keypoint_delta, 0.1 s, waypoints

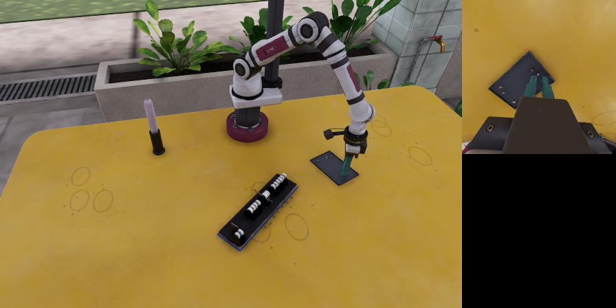R 369 823 798, 0 100 0, -25 0 -97, 11. Camera 860, -2 68 73, 100 2 0

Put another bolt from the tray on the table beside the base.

R503504502500499500499499501
